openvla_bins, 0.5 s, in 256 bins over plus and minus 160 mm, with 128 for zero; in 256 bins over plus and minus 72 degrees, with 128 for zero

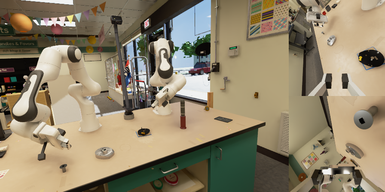R -389 241 736, 94 35 -2, -21 61 76, 61. L 60 64 950, -74 66 -16, 8 33 94, 19. Camera 1227, -7 -98 -18

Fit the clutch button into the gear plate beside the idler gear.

208 107 141 94 90 101 164 110 155 127 125 135 130 60
